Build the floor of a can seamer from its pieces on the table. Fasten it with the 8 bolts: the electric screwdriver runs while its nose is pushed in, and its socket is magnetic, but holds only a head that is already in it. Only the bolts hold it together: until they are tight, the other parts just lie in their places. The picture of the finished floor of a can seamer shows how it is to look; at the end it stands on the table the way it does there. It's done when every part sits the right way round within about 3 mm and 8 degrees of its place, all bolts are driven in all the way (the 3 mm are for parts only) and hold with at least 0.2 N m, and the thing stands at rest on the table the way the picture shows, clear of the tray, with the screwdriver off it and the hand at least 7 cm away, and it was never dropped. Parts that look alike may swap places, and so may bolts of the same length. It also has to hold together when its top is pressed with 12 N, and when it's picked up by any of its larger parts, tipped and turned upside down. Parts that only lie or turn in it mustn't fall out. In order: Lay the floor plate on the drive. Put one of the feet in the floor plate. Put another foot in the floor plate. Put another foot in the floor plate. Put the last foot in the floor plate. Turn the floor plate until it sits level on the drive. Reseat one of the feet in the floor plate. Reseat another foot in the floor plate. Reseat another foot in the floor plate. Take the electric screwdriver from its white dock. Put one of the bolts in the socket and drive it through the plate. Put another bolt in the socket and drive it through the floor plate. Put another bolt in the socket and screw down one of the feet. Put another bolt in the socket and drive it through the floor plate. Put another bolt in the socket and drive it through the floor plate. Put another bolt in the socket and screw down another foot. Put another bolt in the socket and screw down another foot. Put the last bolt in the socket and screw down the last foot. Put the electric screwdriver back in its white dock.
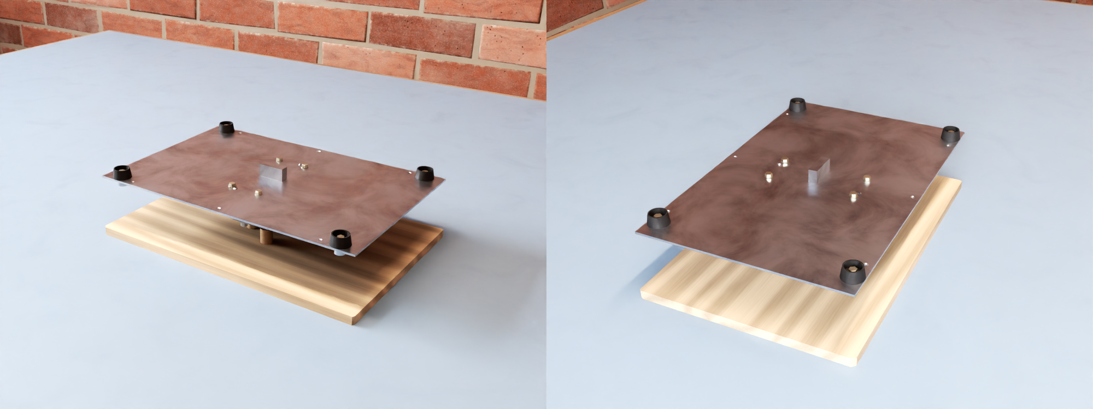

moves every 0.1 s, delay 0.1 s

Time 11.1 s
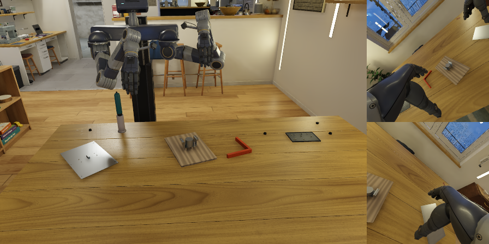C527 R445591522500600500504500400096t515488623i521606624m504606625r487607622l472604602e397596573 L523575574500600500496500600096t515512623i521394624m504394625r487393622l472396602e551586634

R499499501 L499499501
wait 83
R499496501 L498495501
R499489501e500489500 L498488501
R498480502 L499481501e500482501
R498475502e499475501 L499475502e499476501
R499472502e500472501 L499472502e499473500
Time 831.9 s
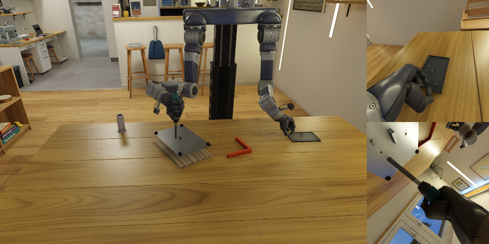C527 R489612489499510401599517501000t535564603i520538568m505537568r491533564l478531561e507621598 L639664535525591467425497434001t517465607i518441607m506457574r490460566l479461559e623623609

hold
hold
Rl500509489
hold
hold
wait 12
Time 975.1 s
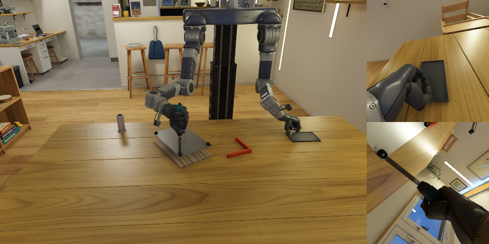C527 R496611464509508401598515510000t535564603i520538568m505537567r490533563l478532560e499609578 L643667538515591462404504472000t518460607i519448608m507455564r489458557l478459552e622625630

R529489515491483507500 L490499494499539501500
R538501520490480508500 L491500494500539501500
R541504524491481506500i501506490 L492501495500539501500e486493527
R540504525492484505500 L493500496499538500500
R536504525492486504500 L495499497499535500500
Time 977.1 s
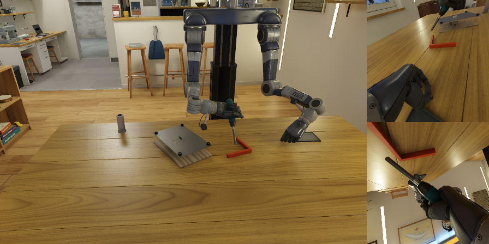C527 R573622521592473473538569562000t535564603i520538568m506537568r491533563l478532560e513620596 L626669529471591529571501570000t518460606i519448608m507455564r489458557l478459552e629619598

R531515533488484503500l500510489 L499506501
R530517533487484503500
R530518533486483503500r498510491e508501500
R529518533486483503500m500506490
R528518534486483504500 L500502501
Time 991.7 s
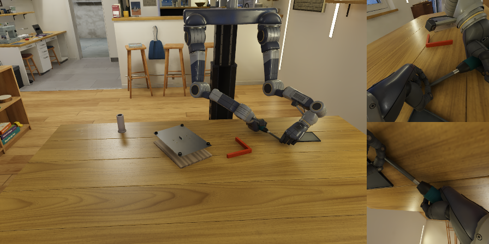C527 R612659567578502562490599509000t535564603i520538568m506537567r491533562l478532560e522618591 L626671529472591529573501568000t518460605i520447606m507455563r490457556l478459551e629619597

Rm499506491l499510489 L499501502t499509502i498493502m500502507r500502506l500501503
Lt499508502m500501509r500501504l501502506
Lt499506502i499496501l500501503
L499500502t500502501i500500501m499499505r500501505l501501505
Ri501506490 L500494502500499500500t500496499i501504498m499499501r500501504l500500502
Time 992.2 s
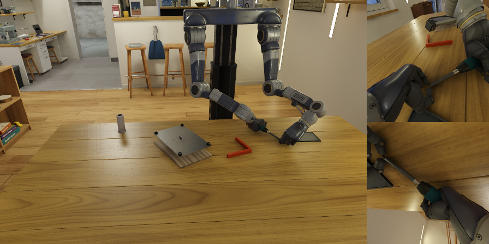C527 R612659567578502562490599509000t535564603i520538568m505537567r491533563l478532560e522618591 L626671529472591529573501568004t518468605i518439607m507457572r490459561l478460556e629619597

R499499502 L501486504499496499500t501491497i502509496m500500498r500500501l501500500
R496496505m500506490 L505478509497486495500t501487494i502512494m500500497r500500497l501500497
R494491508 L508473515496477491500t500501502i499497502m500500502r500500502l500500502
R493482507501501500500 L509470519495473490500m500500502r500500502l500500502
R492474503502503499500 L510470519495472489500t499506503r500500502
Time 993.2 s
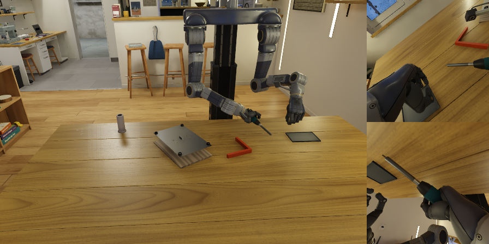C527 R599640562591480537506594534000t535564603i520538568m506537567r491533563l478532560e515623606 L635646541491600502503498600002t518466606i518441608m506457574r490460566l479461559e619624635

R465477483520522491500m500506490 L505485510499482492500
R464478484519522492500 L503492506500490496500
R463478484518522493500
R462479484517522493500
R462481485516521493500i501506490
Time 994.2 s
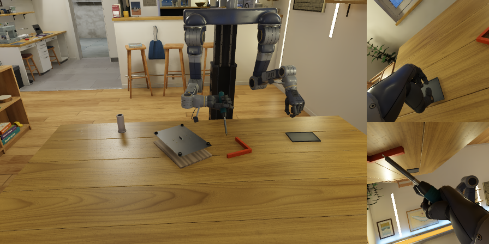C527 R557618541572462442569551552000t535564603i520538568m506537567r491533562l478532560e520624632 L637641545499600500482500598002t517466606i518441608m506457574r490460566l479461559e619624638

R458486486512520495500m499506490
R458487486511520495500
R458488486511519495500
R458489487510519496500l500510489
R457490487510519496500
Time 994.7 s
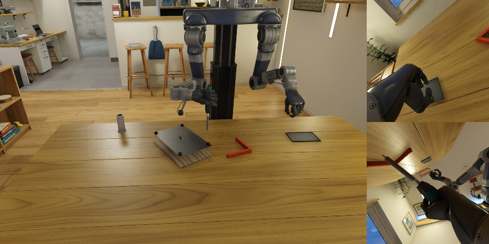C527 R533611531542473413589534532000t535564603i520538567m505537567r491533562l478532559e523624634 L637641545499600500482500598002t517466606i518441608m506457574r490460566l479461559e619624638

R456491488509518496500
R456491488508518496500
R456492488508518496500
R456493488508518496500m500506491
R456494489508518496500
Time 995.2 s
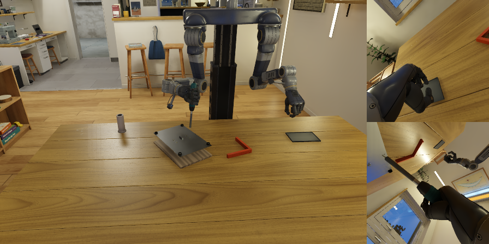C527 R507608524508486401597523505000t535564603i520538567m505537567r491533562l478532559e522624629 L637641545499600500482500598002t517466606i518441608m506457574r490460566l479461559e619624638

R456495489507517496500
R456496490506517496500
R455497490506517496500
R454497491506517496500
R454497492505517496500
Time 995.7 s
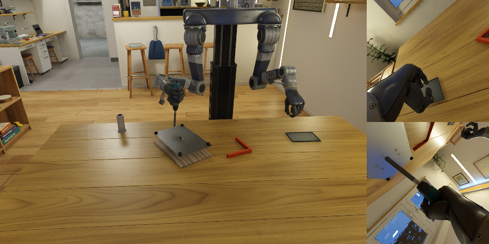C527 R481606517476498403596516476000t535564603i520538567m505537567r491533562l478532559e518625622 L637641545499600500482500598002t517466606i518441608m506457574r490460566l479461559e619624638

R455497494505517496500m501506491
R456498496505517496500
R464503498503514497500
R474508501502510498500
R487509502502506499500
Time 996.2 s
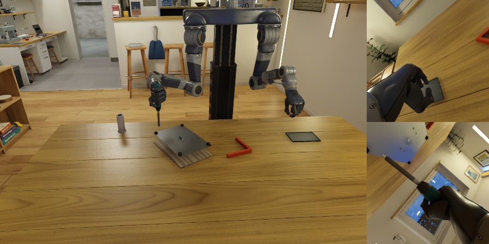C527 R457608515450507414586513451000t535564603i520538567m506537567r491533562l478532559e514625616 L637641545499600500482500598002t517466606i518441608m506457574r490460566l479461559e619624638

R497506502m500506491
R501504501
hold
hold
Rl499510490
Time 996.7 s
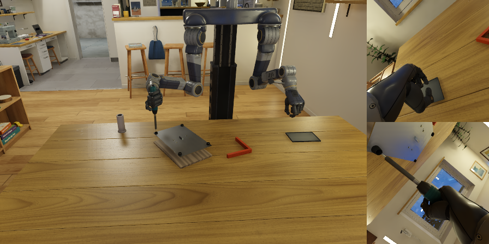C527 R455611515447508416584513448000t535564603i520538567m506537567r491533562l478532559e515625616 L637641545499600500482500598002t517466606i518441608m506457574r490460566l479461559e619624638

Rm499506491
R501498502501500499500
hold
hold
hold
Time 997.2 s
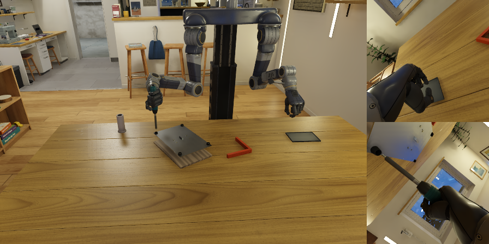C527 R455610515447509416585513448000t535564603i520538567m505537567r491533562l478532559e515625616 L637641545499600500482500598002t517466606i518441608m506457574r490460566l479461559e619624638

hold
hold
Rm500506491
hold
Rl500510489
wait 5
Rm501506491
hold
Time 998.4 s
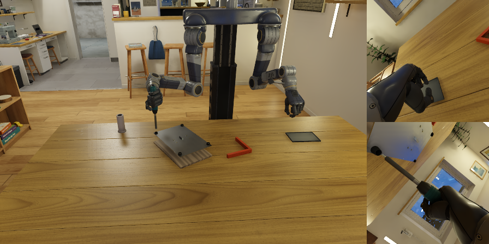C527 R455610515447509416585513448000t535564603i520538567m505537567r491533562l478532559e515625616 L637641545499600500482500598002t517466606i518441608m506457574r490460566l479461559e619624638

hold
hold
Rl499510489
Rm500506491
hold
hold
hold
hold
Rm499506491
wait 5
Rm500506491
hold
hold
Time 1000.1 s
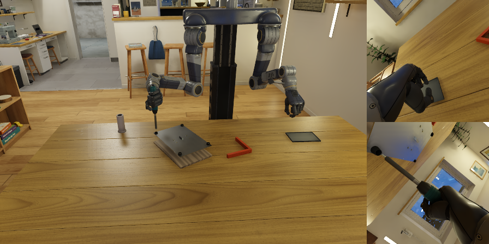C527 R455610515447509416585513448000t535564603i520538567m505537567r491533562l478532559e515625616 L637641545499600500482500598002t517466606i518441608m506457574r490460566l479461559e619624638

Ri500506489
hold
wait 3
Rm501506491
Ri501506490
hold
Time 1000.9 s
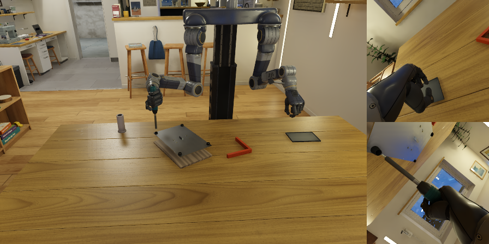C527 R455610515447509416585513448000t535564603i520538567m506537567r491533562l478532559e515625616 L637641545499600500482500598002t517466606i518441608m506457574r490460566l479461559e619624638

hold
hold
Rm500506491
hold
Rl499509489
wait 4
Rm499506491l500510489
hold
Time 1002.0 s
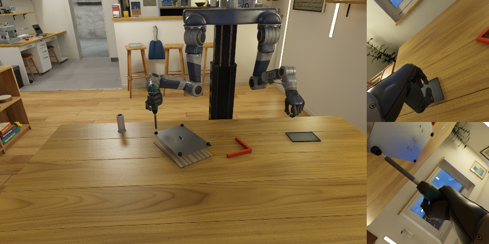C527 R455610515447509416585513448000t535564603i520538567m505537567r491533562l478532559e515625616 L637641545499600500482500598002t517466606i518441608m506457574r490460566l479461559e619624638

hold
hold
hold
Rm500506491
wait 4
R500501500
R500504500i501506490
R500506500
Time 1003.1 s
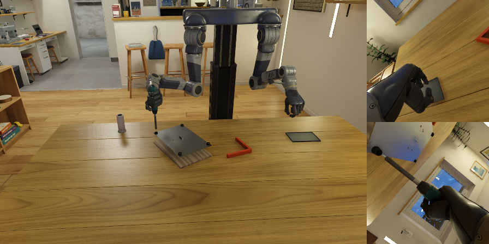C527 R455611515447509416585513448000t535564603i520538567m505537567r491533562l478532559e515625616 L637641545499600500482500598002t517466606i518441608m506457574r490460566l479461559e619624638

R501506501
R501505501
R501504501m501506491
R501503501
hold
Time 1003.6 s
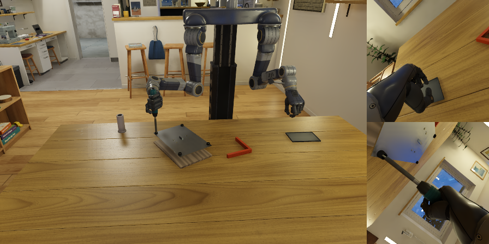C527 R455615514447509416585513448000t535564603i520538567m506537567r491533562l478532559e515625617 L637641545499600500482500598002t517466606i518441608m506457574r490460566l479461559e619624638

hold
Rm500506491
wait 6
Rm499506491
hold
R500500501l499509489
R500501501
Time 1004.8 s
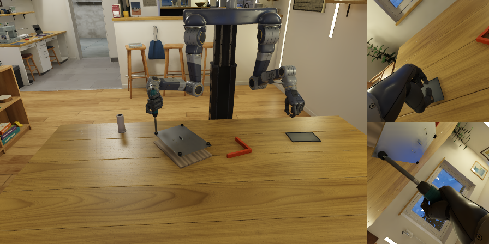C527 R455615514447509416585513448000t535564603i520538567m505537567r491533562l478532559e515625617 L637641545499600500482500598002t517466606i518441608m506457574r490460566l479461559e619624638

R501502501
Rm500506491
hold
R500500501
hold
Rl500510489
hold
Rl500509489
Rl500509489
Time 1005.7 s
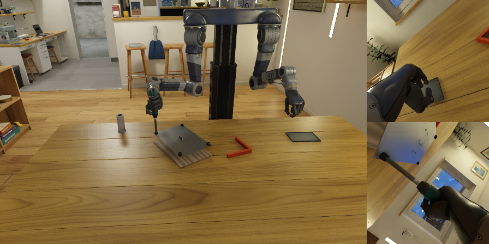C527 R455616514447510416585513448000t535564603i520538567m506537567r491533562l478532559e515625617 L637641545499600500482500598002t517466606i518441608m506457574r490460566l479461559e619624638

hold
Rm501506491l500508489
Ri501506491
R501501502
R502502502
R502503502
R501504502m500506491
R501505502
hold
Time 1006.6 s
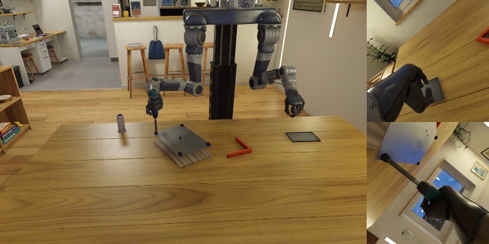C527 R455616515447509416585513448000t535564603i520538568m506537567r491533562l478532559e516625617 L637641545499600500482500598002t517466606i518441608m506457574r490460566l479461559e619624638

hold
Rl501508490
hold
R501504502
hold
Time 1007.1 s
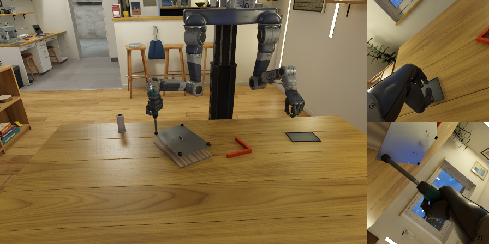C527 R455617515447509416585513448000t535564603i520538568m506537567r491533562l478532559e516625617 L637641545499600500482500598002t517466606i518441608m506457574r490460566l479461559e619624638

hold
R501500501i500506490
R500498500
R500498500m499506491
hold
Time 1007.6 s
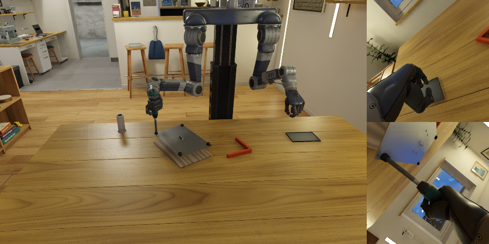C527 R455616514447510416585513448000t535564603i520539568m505537567r491533562l478532559e515625617 L637641545499600500482500598002t517466606i518441608m506457574r490460566l479461559e619624638

Ri501506490
hold
Rm500506491
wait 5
Rr500510492l500508490
Rm501506491
R501500501
R501502502r499510492
R502503503
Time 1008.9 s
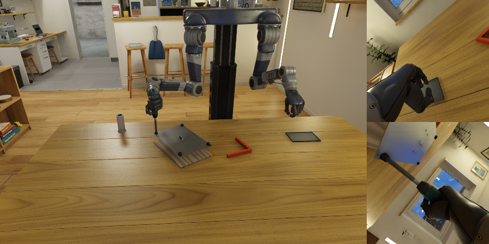C527 R455616514447510416585513448000t535564603i520539568m506537567r491533562l478532559e515625617 L637641545499600500482500598002t517466606i518441608m506457574r490460566l479461559e619624638

R501504503
R501504502
Rm500506491
hold
hold
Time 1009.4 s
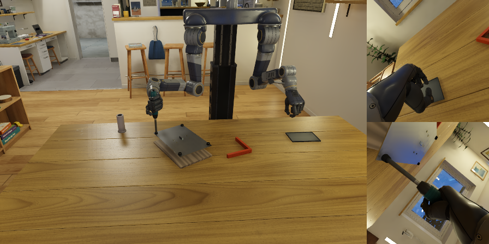C527 R455617515447509416585513448000t535564603i520539568m506537567r491533562l478532559e516625618 L637641545499600500482500598002t517466606i518441608m506457574r490460566l479461559e619624638

R501503502r498510492l500509491
hold
R501503502
hold
R501504502
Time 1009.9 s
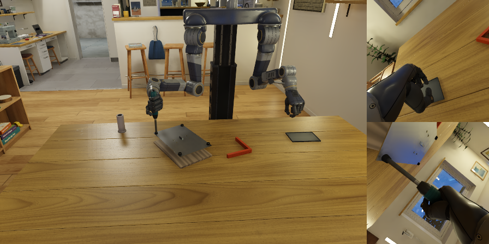C527 R455617515447509416585513448000t535564603i520539568m506537567r490533562l478532560e516625618 L637641545499600500482500598002t517466606i518441608m506457574r490460566l479461559e619624638

Rl500508490
Rm500506490r499510492
Ri501506489
hold
hold
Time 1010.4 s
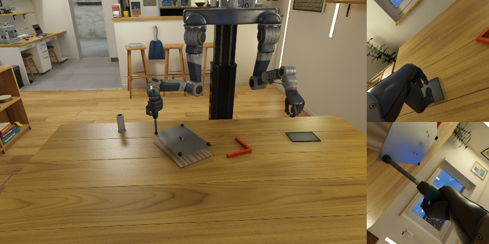C527 R455617515447509416585513448000t535564603i520539568m505537567r490533562l478532560e516625618 L637641545499600500482500598002t517466606i518441608m506457574r490460566l479461559e619624638

hold
hold
hold
R501503502
hold
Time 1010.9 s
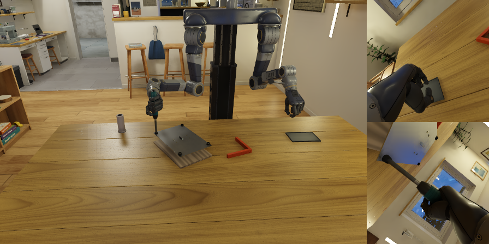C527 R455617515447509416585513448000t535564603i520539568m505537567r490533562l478532559e516625618 L637641545499600500482500598002t517466606i518441608m506457574r490460566l479461559e619624638

Rr500510492
R501503502
hold
R501504502
hold
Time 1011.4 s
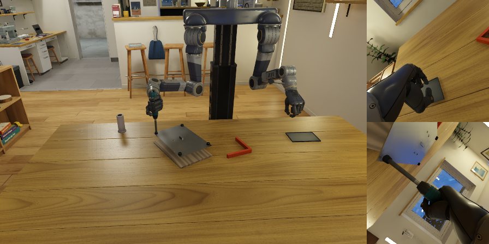C527 R455617515447509416585513448000t535564603i520539568m505537567r491534562l478532560e516625618 L637641545499600500482500598002t517466606i518441608m506457574r490460566l479461559e619624638

Rr499510491
hold
hold
Rl501508489
R501504502
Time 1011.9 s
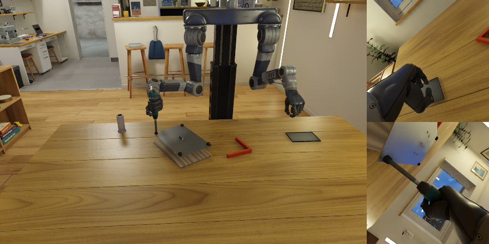C527 R455618515447509416585513448000t535564603i520539568m505537567r491533562l478532559e516625618 L637641545499600500482500598002t517466606i518441608m506457574r490460566l479461559e619624638

Ri502506489
hold
Rr498510492l500508490
hold
R502504501i501506489
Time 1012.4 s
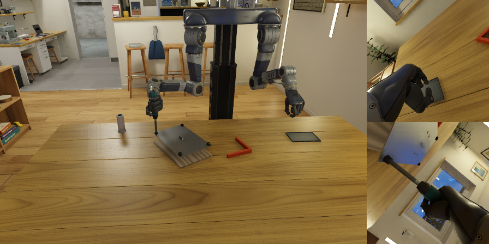C527 R455618515447509416585513448000t535564603i521538567m505537567r491533562l478532559e516625618 L637641545499600500482500598002t517466606i518441608m506457574r490460566l479461559e619624638

hold
R501504502
R501504502
Rr499510492
Ri500506489
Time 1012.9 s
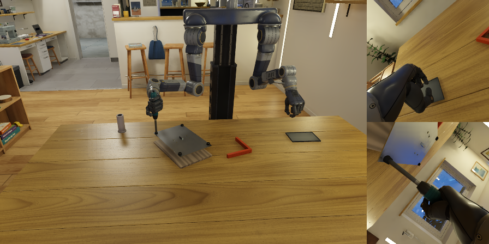C527 R455618515447509416585513448000t535564603i520538567m505537567r490533562l478532559e516625618 L637641545499600500482500598002t517466606i518441608m506457574r490460566l479461559e619624638

hold
hold
hold
R501502502
R500498501
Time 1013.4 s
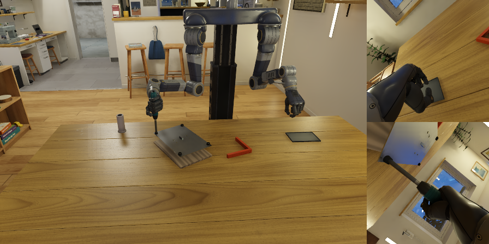C527 R455618515447509416585513448000t535564603i520538567m505537567r490533562l478532559e516625618 L637641545499600500482500598002t517466606i518441608m506457574r490460566l479461559e619624638

R500496500i501506490
hold
R501499501499500500500
hold
hold
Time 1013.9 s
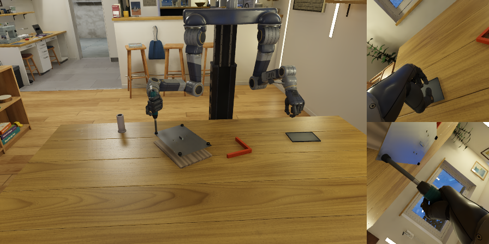C527 R455617515447509416585513448000t535564603i520538567m505537567r490533562l478532559e516625617 L637641545499600500482500598002t517466606i518441608m506457574r490460566l479461559e619624638

hold
hold
hold
hold
hold
